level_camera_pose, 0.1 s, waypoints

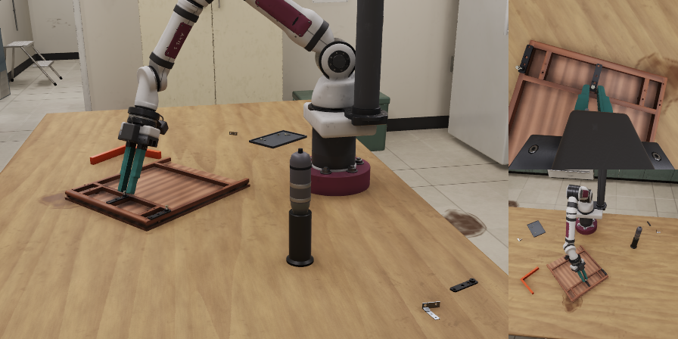R -285 455 1216, -23 90 -38, -87 -1 50, 13. Camera 1254, -1 33 95, 100 2 0
R429614554477590462413499550013

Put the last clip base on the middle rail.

R429614554478590462413500550013
